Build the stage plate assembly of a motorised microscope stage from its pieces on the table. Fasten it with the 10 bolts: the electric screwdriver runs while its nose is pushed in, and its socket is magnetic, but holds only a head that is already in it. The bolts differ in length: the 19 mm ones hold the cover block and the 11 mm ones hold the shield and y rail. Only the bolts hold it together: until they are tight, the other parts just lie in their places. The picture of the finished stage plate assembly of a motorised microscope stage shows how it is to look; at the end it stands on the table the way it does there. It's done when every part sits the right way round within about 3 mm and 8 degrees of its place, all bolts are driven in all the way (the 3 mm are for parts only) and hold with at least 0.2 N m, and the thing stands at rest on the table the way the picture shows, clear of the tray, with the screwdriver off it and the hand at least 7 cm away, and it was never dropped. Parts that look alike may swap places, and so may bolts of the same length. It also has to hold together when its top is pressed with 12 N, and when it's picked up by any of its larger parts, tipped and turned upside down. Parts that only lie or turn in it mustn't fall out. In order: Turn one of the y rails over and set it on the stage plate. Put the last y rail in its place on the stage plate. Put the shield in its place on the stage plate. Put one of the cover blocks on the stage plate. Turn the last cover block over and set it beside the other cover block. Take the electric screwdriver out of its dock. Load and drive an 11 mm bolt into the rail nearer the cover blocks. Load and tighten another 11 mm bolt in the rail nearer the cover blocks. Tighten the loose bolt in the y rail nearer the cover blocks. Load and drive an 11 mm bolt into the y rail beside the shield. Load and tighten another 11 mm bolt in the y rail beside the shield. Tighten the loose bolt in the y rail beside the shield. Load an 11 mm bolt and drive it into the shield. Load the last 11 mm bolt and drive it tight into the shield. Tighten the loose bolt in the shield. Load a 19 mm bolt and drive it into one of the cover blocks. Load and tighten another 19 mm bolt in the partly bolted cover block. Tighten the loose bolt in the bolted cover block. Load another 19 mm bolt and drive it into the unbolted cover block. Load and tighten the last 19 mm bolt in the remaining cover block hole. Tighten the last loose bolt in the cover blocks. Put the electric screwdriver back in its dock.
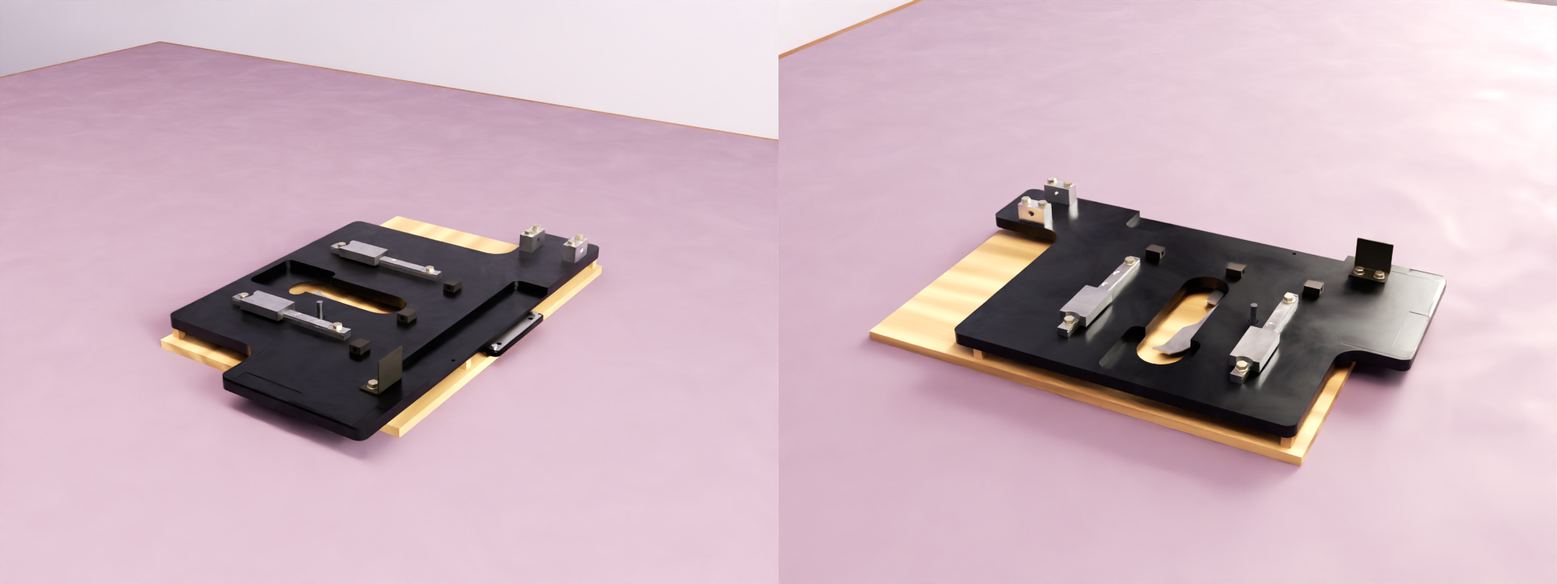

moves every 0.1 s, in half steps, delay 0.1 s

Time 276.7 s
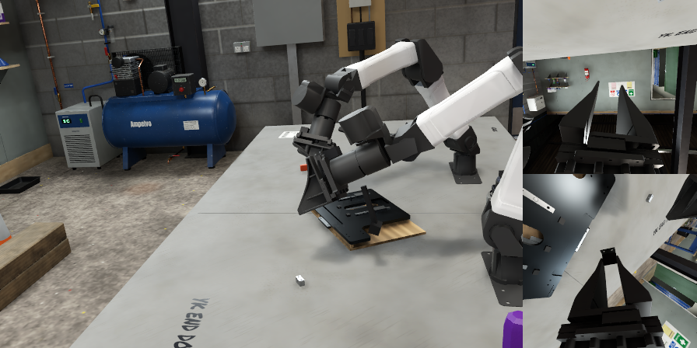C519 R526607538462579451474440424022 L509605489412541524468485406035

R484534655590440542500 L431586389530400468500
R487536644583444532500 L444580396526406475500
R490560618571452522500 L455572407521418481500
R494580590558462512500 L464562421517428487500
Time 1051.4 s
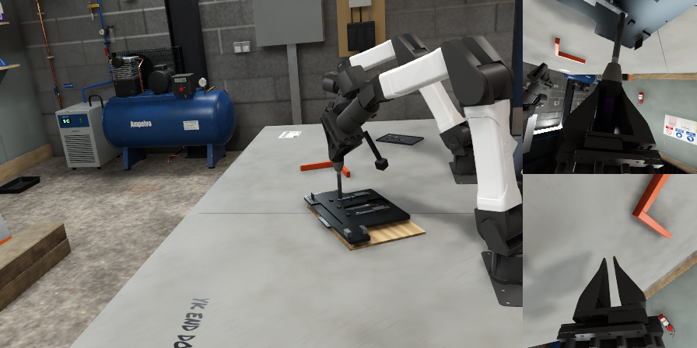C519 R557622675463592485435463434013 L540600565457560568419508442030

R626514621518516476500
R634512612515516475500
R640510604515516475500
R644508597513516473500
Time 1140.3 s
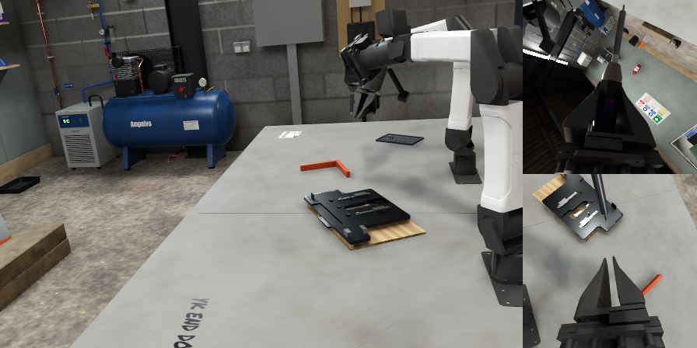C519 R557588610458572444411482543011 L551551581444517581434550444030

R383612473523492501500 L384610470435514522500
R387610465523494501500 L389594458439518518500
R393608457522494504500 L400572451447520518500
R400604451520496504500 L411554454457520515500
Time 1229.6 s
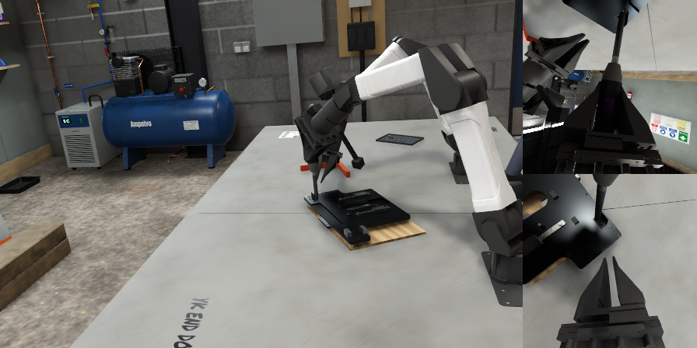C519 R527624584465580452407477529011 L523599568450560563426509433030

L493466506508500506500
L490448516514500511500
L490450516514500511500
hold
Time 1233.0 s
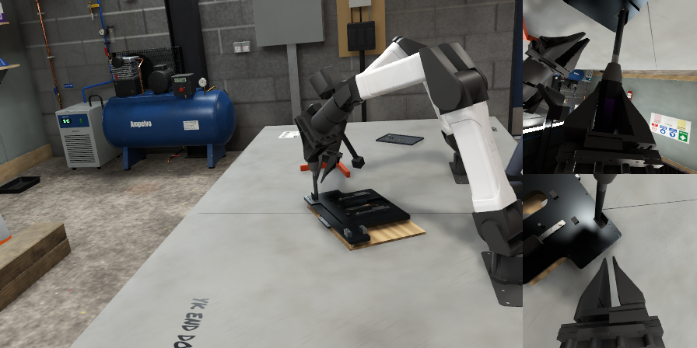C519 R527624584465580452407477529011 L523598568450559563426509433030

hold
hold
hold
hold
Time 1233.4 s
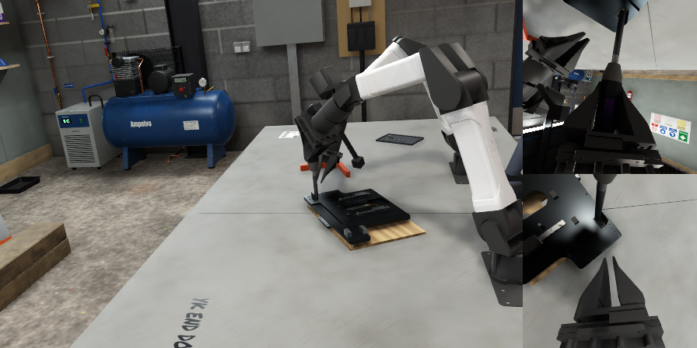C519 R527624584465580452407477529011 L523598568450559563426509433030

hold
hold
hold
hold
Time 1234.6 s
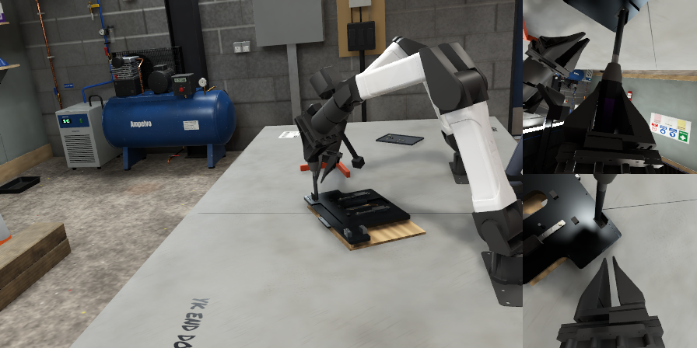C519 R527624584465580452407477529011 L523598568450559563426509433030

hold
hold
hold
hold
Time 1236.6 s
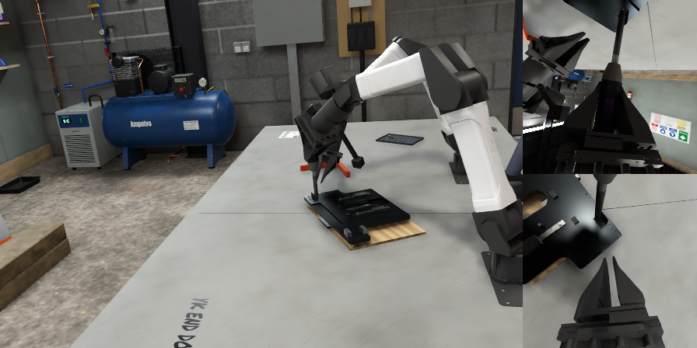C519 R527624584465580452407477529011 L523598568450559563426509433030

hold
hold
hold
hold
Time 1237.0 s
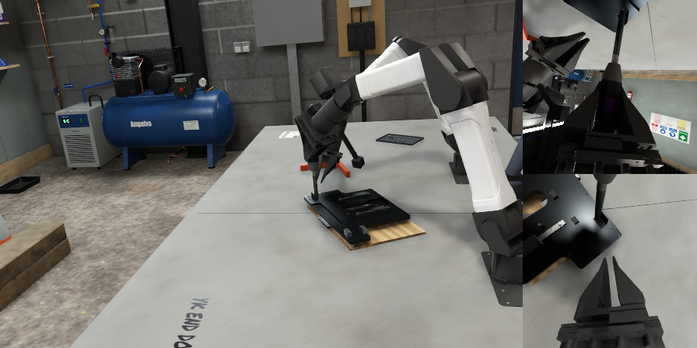C519 R527624584465580452407477529011 L523598568450559563426509433030

hold
hold
hold
hold
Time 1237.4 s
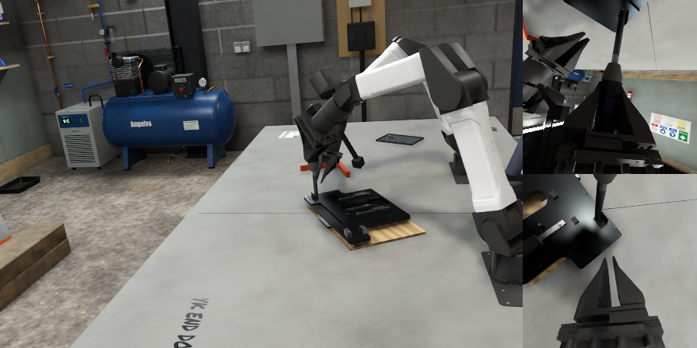C519 R527624584465580452407477529011 L523598568450559563426509433030

hold
hold
hold
hold
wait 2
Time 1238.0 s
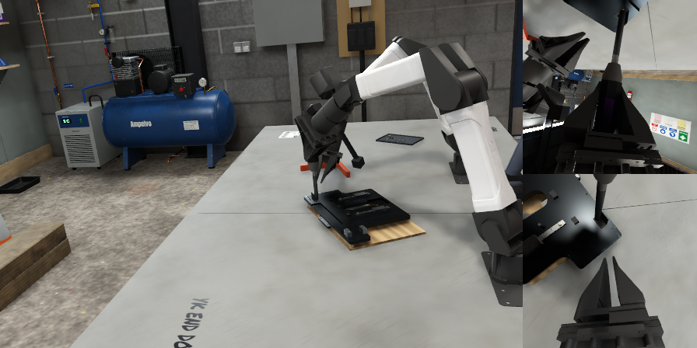C519 R527624584465580452407477529011 L523598568450559563426509433030

hold
hold
hold
hold
hold
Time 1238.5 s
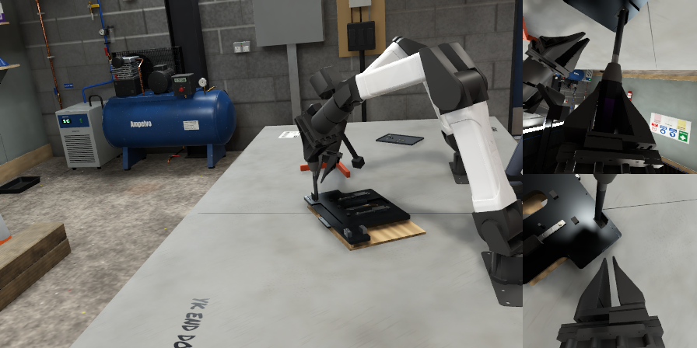C519 R527624584465580452407477529011 L523598568450559563426509433030

hold
hold
hold
hold
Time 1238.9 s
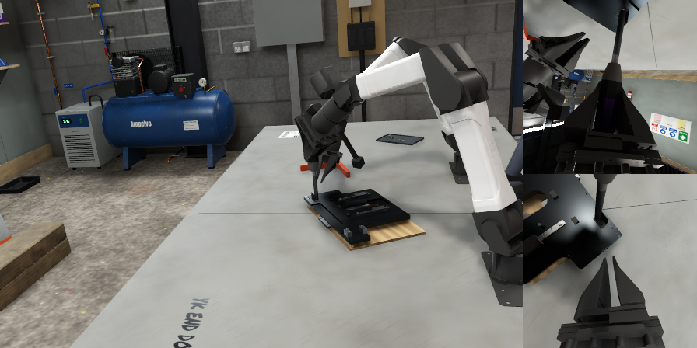C519 R527624584465580452407477529011 L523598568450559563426509433030

hold
hold
hold
hold
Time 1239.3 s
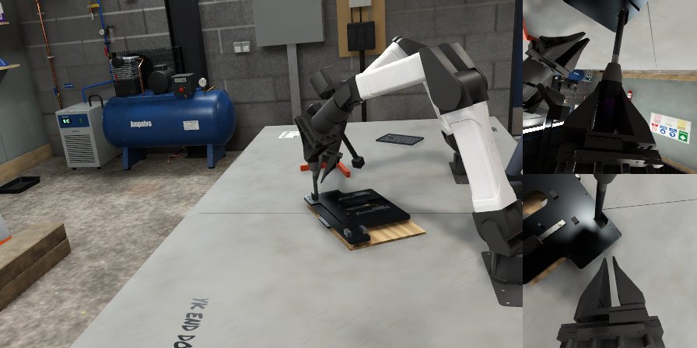C519 R527624584465580452407477529011 L523598568450559563426509433030

hold
hold
hold
hold
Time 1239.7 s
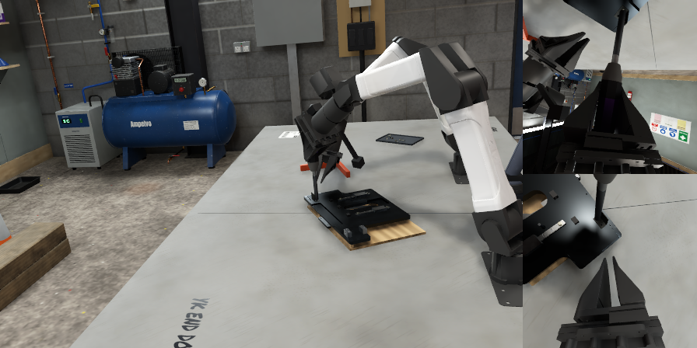C519 R527624584465580452407477529011 L523598568450559563426509433030

hold
hold
hold
hold
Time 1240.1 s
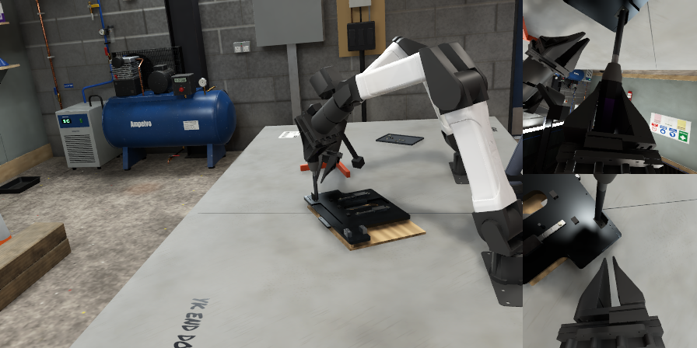C519 R527624584465580452407477529011 L523598568450559563426509433030

hold
hold
hold
hold
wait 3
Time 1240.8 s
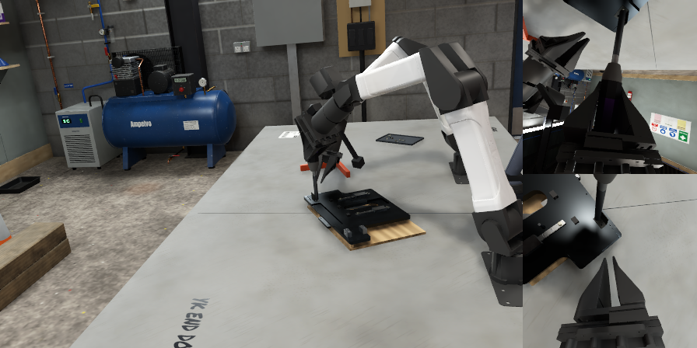C519 R527624584465580452407477529011 L523598568450559563426509433030

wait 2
R498492509501500502500 L488442516
R502458520498498509500 L489418518514500511500
R508434541497498511500 L487402519
R516414573500500513500 L487394519514502511500
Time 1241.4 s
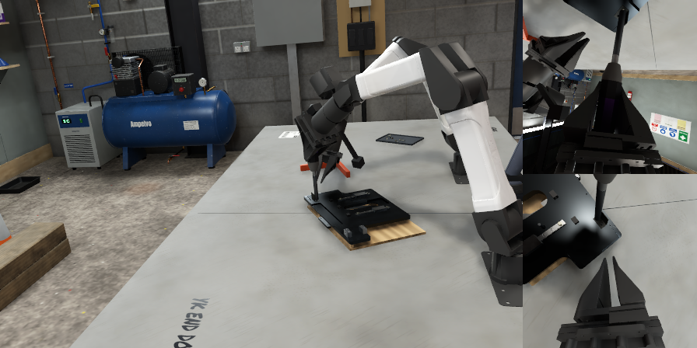C519 R527624585465580452407477529011 L523598568450559563426509433030

R513416605501506510505 L487396519511504509500
R502440631507514502500 L489414514
R495468643510520493500 L496434507
R495492650512526486497 L498450507
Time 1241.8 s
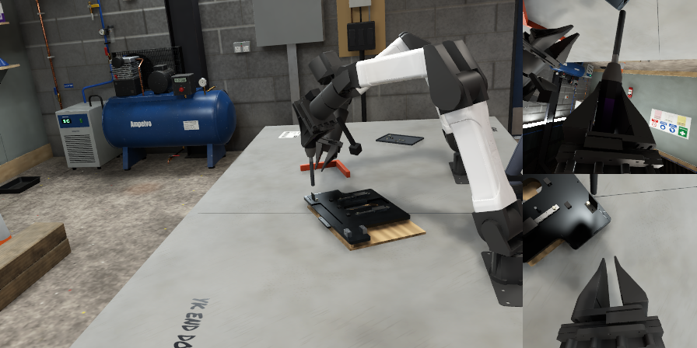C519 R527617597460580455409474533016 L522587569448556565426510433030

R500510652513530481500 L498462507
R507528656514532477500
R518534656511534474500
R524530656511534474500
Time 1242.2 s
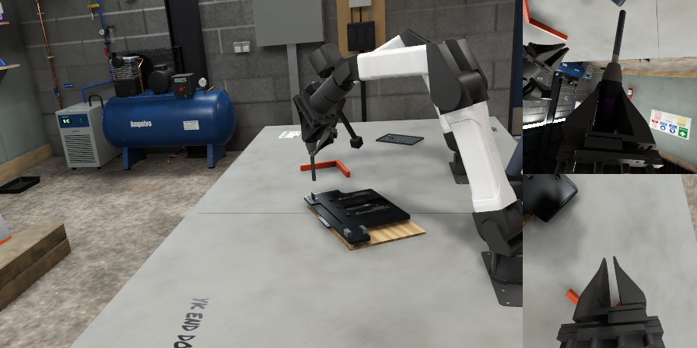C519 R525614619456582465415474545013 L523585568449557564426510433030

R530522656511534476500
R539520657512534478500
R550520660511532476500
R563522661510532476500
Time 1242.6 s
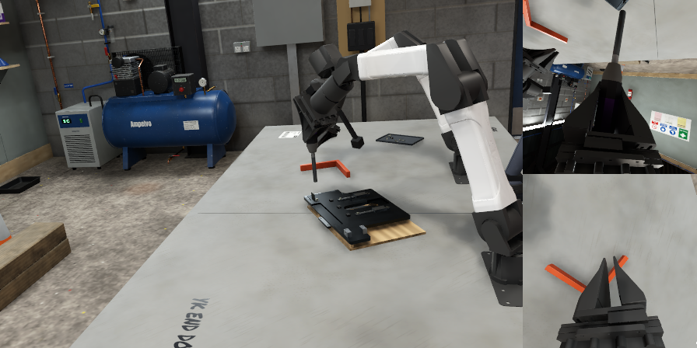C519 R527615641457587476422478559013 L523585568450558564426510433030

R571526658507532475500
R578530654507532475500
R586530645505532474500
R593530635505532474500
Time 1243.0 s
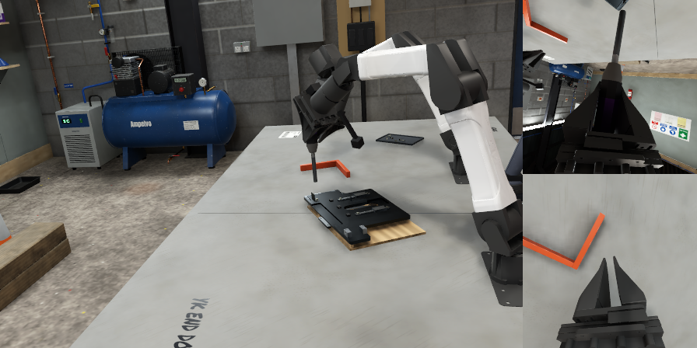C519 R535616664460591487432480571013 L523585568450558564426510433030

R601526626503530474500
R610520615503530474500
R614518610503530474500
R616520607501530475500
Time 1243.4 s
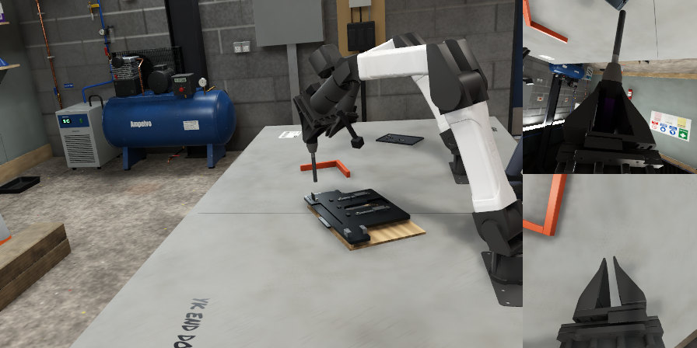C519 R547618684467594496443484581013 L523585568450558564426510433030

R619524602498530473500
R622528599498530473500
R628528593496530474500
R632522585496530474500
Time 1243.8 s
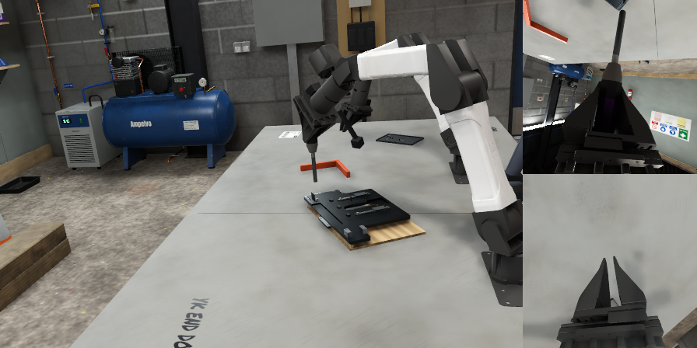C519 R562618700474597502456486589013 L523585568450558564426510433030

R637518582494530475500
R638518577494528475500
R642520568492528475500
R646526556491528476500
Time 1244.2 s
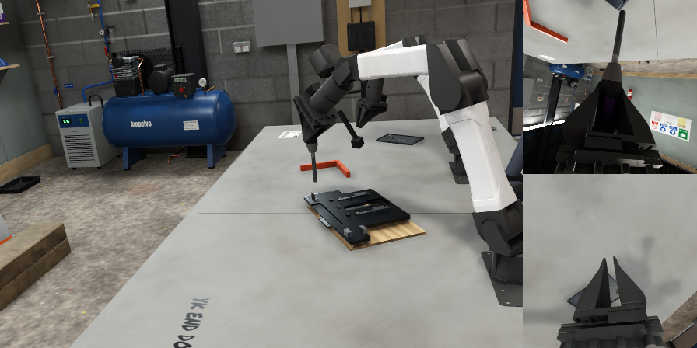C519 R579619713483598506470489595013 L523585568450558564426510433030

R646526542489526476500
R639524531487524479500
R619536521486520481500
R589562511485512484500
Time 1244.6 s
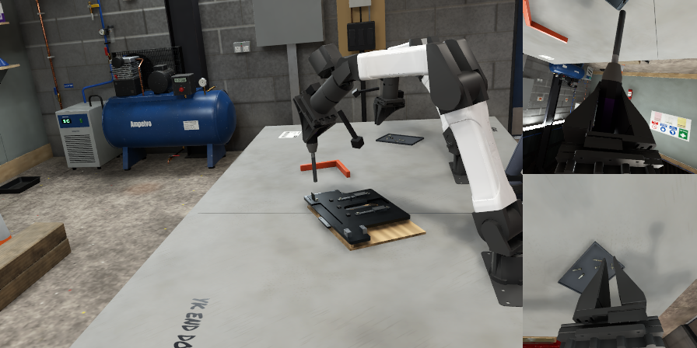C519 R599620722492600506484493598013 L523585568450558564426510433030

R558580499483506486500
R532588495483500491500
R515580493485498492500
R507568496488498495500
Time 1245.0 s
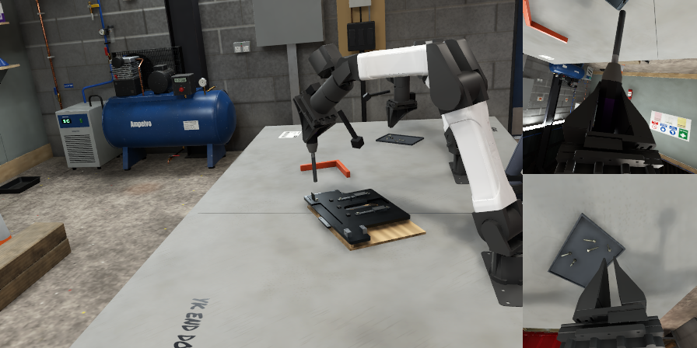C519 R609626724498600501490498599013 L523585568450558564426510433030

R505554496
hold
hold
hold
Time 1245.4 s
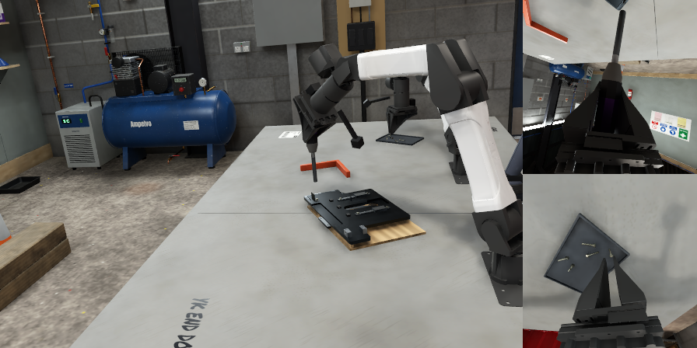C519 R610631723499600498490502599013 L523585568450558564426510433030

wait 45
R503528497
R499524496497492497500
R493520496498486499500
R493528496497482497500
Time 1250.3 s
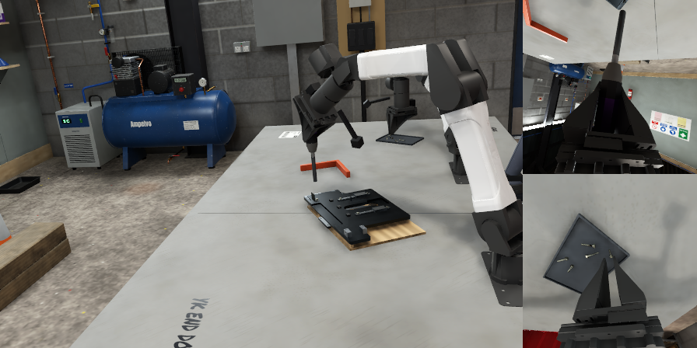C519 R610631723499600498490502599013 L523585568450558564426510433030

R493538498
R495542497497486497500
R496542501
R498540501
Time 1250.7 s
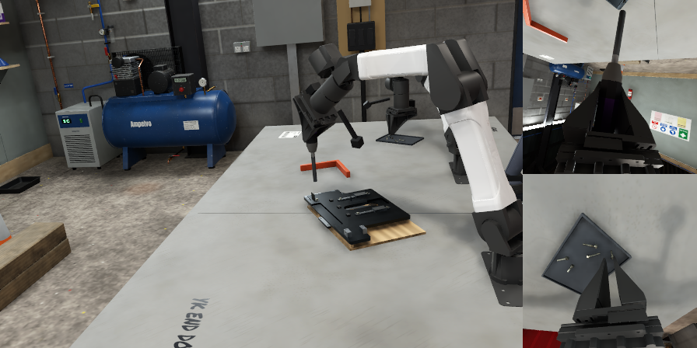C519 R609632723499600498485502599013 L523585568450558564426510433030

R500538500
R502536499
hold
hold
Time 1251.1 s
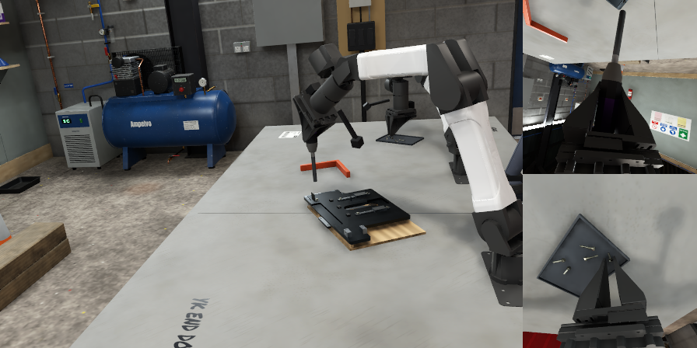C519 R609633724499600498483501599013 L523585568450558564426510433030

hold
hold
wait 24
R501530498495498497496
hold
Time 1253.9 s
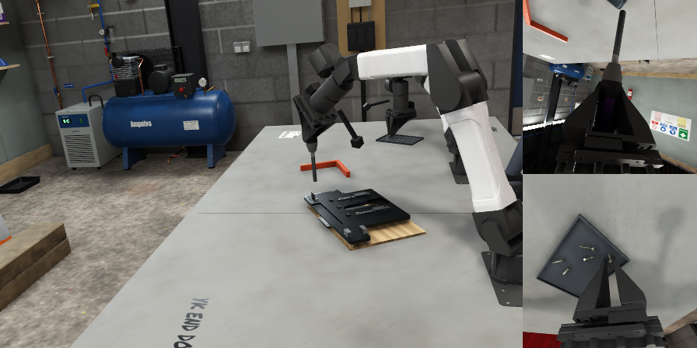C519 R609634724499600498483501599012 L523585568450558564426510433030

R502530493494498495497
hold
hold
hold
hold
R502530493494498495505
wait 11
L491466517
R502528493
R508502491497502497500
R517466487501510498500
R528454481504518499500
R536452474506526500500
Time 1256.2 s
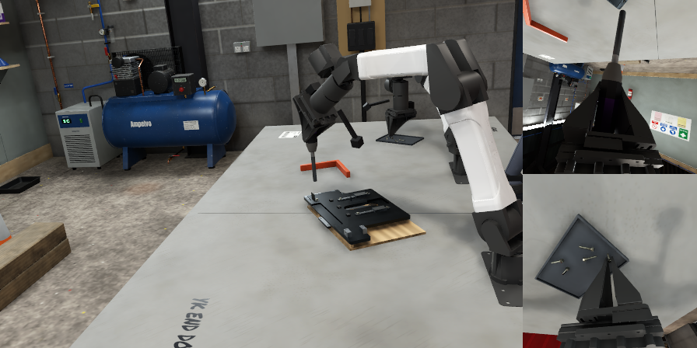C519 R609634724499600499484501599006 L523585568450558564426510433030

R545456468508532500500
R550462470513536500500
R544476474513534500500
R537486478513532500500
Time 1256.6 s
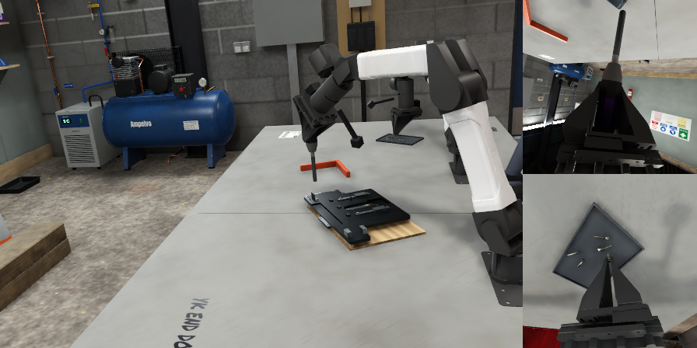C519 R614630717499600497494503600006 L523585568450558564426510433030

R526494490
R517498501510518499500
R511512509508512500500
R507530508501510498500
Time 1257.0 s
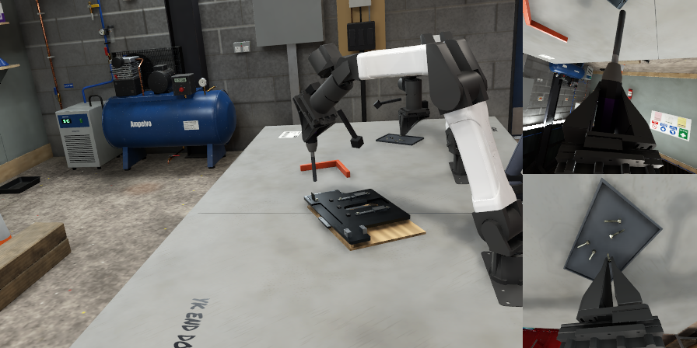C519 R618631712499600497505503600006 L523585568450558564426510433030

R506536505499506498500
R506534500
hold
R506530498495504497500
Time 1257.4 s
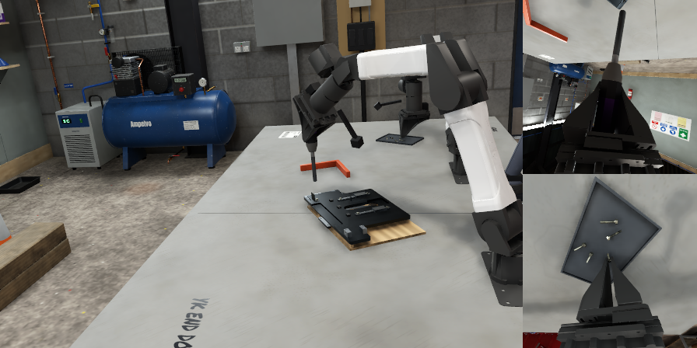C519 R618633713499600498507502600006 L523585568450558564426510433030

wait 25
R504522499496502499500
R499520498496500499500
R499520496494500500500
R499522496494500500514
R501522496494500500503
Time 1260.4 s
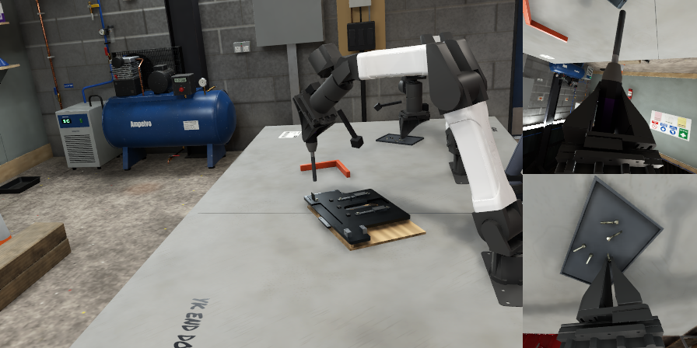C519 R618634712498600498507503600010 L523585568450558564426510433030

R500524508500500500495
hold
hold
R500524508500500500495
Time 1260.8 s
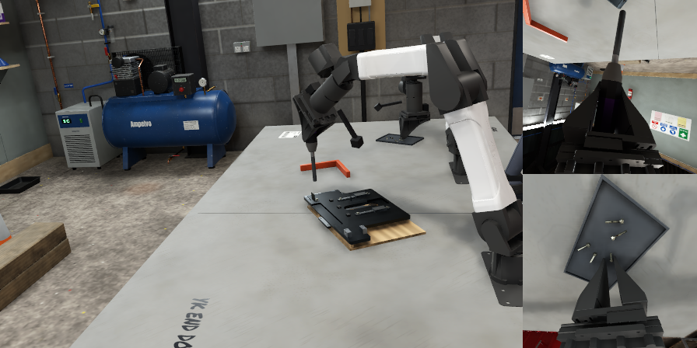C519 R618634711498600496506504600014 L523585568450558564426510433030

hold
hold
R501524502498500499504
hold
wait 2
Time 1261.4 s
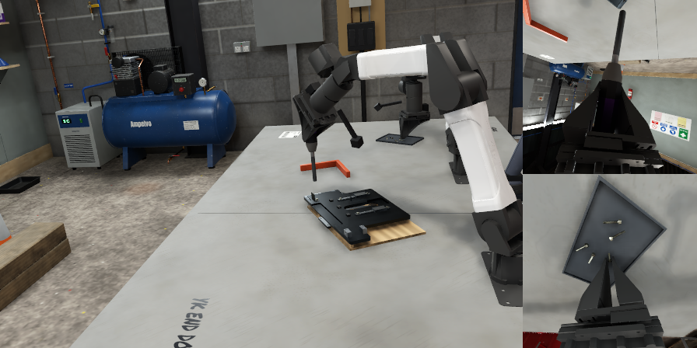C519 R618634712498600497506503600009 L523585568450558564426510433030

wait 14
R502520506
R495486506502494499500
R488442502506484500497
R483424493509456502500
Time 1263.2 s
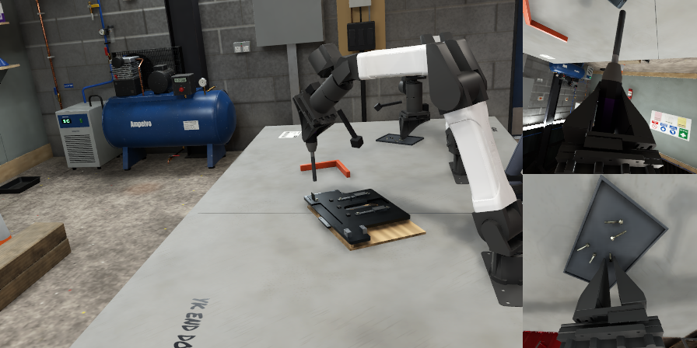C519 R617634711498600496506504600013 L523585568450558564426510433030

R477418480511420501500
R478424463511386501500
R481434445508358500500
R492458440502340499500
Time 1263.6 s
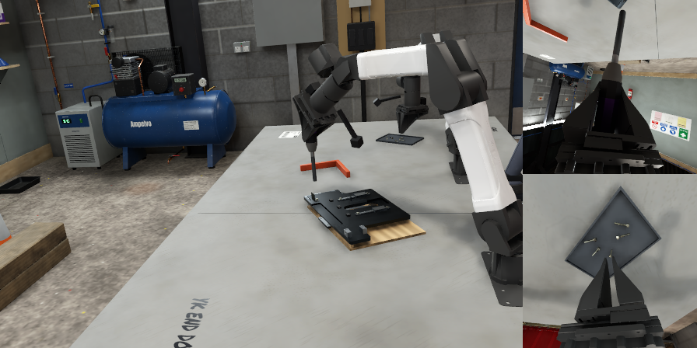C519 R615627710498600498478501598009 L523585568450558564426510433030

R503480441498332501500
R512488448496326501500
R517492459498324501500
R520498477500322500500
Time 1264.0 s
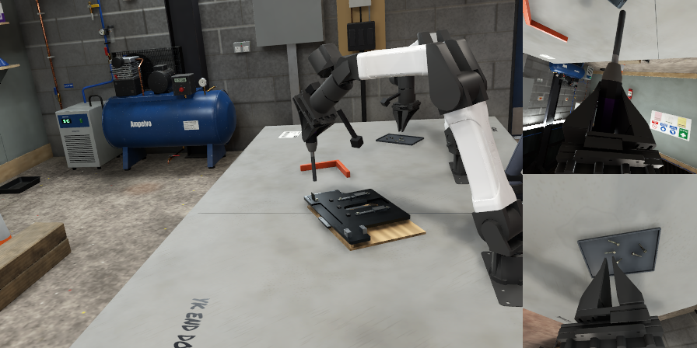C519 R614624702498600497422501562009 L523585568450558564426510433030

R522504497504322501500
R525516505502322501500
R528530508496322501500
R524542516496322499500
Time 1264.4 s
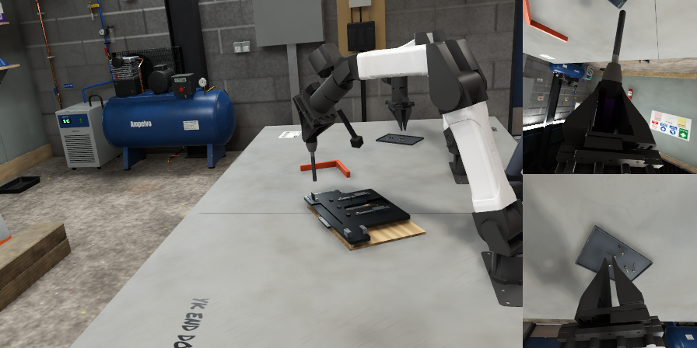C519 R615623700499600498400499493009 L523585568450558564426510433030

R518548526496324499500
R511552536498330501500
R506554540498340501500
R502552541498354501500
